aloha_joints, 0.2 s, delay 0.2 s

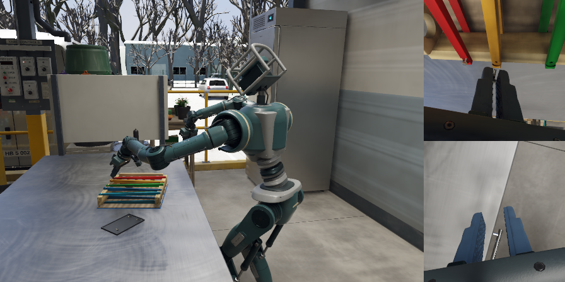R joints 103 21 -118 71 -91 62 65, 637 -156 917, 36 -10 -93, -22 -97 1, 24. L joints 61 44 -59 70 -133 66 -136, 656 376 857, 52 15 -84, -33 94 -4, 6. Torso joints 361. Base. Camera -654 1276 1387, 59 -78 -22, -80 -60 1
[1.060, 0.763, -1.022, 1.222, -2.320, 1.157, -2.374, 0.06, 1.798, 0.362, -2.065, 1.235, -1.591, 1.089, 1.135, 0.22, 0.361, 0.000, 0.000, 0.000]

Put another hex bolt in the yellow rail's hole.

[1.052, 0.760, -1.024, 1.213, -2.322, 1.142, -2.372, 0.04, 1.798, 0.362, -2.065, 1.236, -1.590, 1.089, 1.134, 0.22, 0.361, 0.000, 0.000, 0.000]
